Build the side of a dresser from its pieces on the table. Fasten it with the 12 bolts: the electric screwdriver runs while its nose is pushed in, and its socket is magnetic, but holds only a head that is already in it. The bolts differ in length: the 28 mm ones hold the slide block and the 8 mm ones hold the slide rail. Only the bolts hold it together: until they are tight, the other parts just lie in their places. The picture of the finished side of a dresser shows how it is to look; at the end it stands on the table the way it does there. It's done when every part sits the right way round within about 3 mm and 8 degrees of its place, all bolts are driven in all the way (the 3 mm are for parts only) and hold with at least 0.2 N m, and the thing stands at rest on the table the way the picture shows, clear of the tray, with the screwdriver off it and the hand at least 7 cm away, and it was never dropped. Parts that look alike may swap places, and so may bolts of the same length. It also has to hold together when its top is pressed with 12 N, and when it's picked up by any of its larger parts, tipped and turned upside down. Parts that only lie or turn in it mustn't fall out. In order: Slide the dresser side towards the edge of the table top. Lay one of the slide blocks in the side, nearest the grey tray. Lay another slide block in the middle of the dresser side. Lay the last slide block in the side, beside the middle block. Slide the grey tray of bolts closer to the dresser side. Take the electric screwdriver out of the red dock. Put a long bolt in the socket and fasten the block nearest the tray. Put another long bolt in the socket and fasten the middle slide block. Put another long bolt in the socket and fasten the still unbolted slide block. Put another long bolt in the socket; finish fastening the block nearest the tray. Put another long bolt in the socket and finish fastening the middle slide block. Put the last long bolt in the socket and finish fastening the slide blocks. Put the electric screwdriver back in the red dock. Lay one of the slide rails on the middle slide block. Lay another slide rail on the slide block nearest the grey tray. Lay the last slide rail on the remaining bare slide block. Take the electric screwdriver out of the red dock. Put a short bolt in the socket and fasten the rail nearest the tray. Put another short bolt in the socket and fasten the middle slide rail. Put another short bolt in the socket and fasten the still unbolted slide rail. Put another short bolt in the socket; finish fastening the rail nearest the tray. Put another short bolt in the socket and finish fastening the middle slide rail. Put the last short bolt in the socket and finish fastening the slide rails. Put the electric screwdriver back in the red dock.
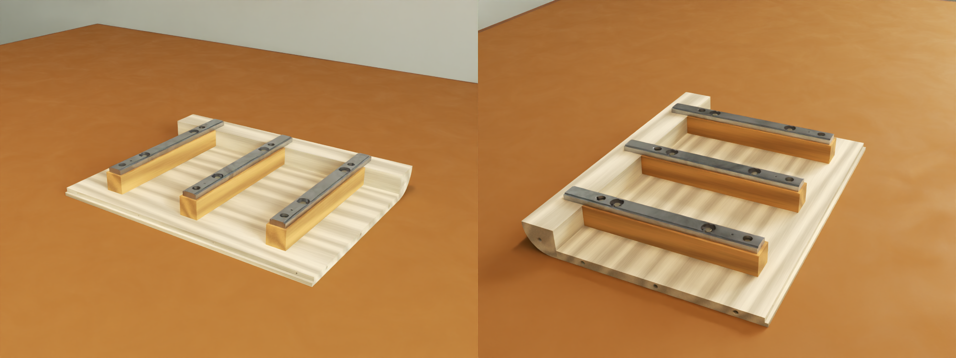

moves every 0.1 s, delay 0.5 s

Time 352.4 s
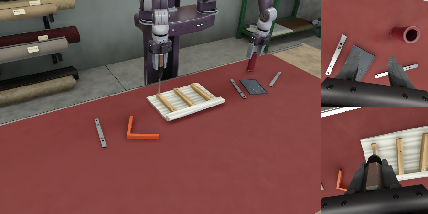C535 R502648541500600499588501547033e496533580 L629659599493599512588500548060e609546624

R499504502
hold
hold
hold
hold
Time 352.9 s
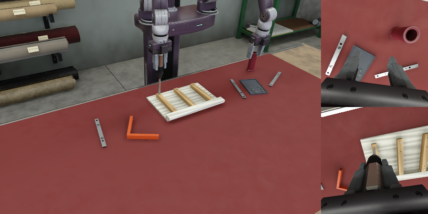C535 R502648541500600499588501547033e496533580 L629659599493599512588500548060e609546624

hold
hold
R499504502
hold
hold
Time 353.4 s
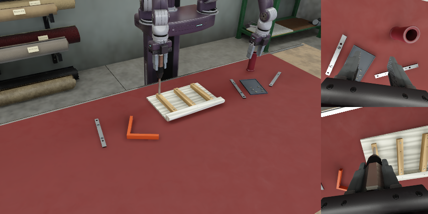C535 R502649541500600499588501547033e496533580 L629659599493599512588500548060e609546624

hold
hold
hold
hold
hold
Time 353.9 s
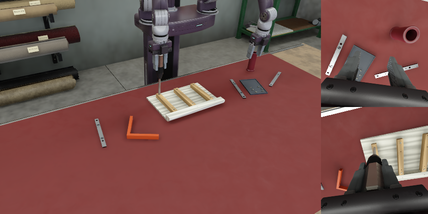C535 R502649541500600499588501548033e496533580 L630659599493599512588500548060e609546624

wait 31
R496504501502500498500
R491504499503500493500
R486505497505500489500
R482506495506500487500
R482507495505501486500
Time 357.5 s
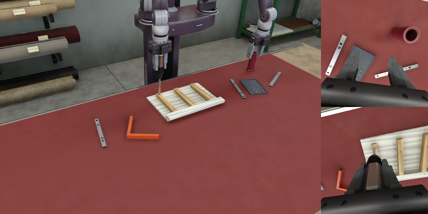C535 R502649541500600499588501547033e496533580 L629659599493599512588500548060e609546624

R483507496504501488500
R488505497503500492500
R494503499501500497500
R498500500
R498496501499501501500
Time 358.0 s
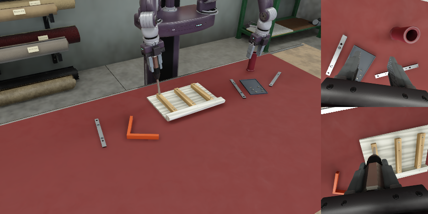C535 R495649538520598506586480547033e485537574 L629659599493599512588500548060e609546624

R496492501
R495486500
R496476500
R500470502
R510468508500500501500
